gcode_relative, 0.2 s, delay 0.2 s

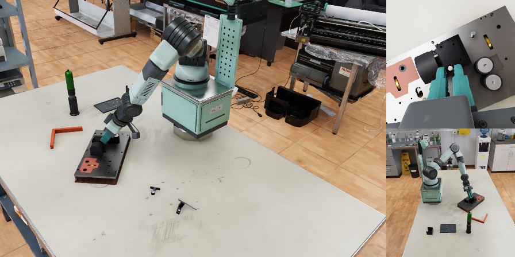R 425 -69 96, 28 -48 -83, -86 -51 0, 12. Camera 1001 1020 933, -59 -60 -54, -74 68 5

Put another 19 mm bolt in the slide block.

G91 G1 X-3.1 Y4.1 Z12.2 A0.0 B0.0 C0.2 S16.0
